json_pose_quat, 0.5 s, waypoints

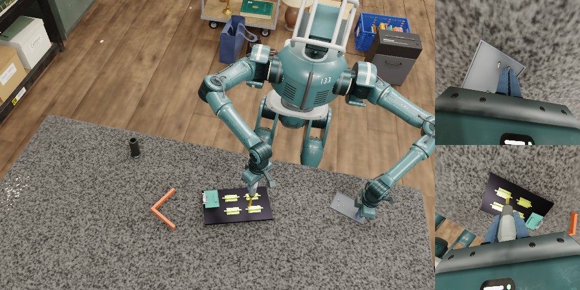R 524 -131 192, 0 0 -100, 83 -56 0, 27. L 445 319 15, 0 -1 -100, 100 0 0, 2. Base. Camera 1270 -137 1359, -61 -12 -79, -23 97 3
{"right": {"position": [0.524, -0.131, 0.192], "rotation": [0.001, -0.883, -0.469, 0.001], "gripper": 0.027}, "left": {"position": [0.445, 0.319, 0.015], "rotation": [0.003, 0.708, 0.706, -0.002], "gripper": 0.002}, "base": [0.000, 0.000, 0.000]}

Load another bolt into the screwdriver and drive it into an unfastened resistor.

{"right": {"position": [0.524, -0.132, 0.185], "rotation": [-0.001, -0.883, -0.469, 0.002], "gripper": 0.000}, "left": {"position": [0.444, 0.319, 0.012], "rotation": [0.002, 0.708, 0.706, -0.003], "gripper": 0.003}}
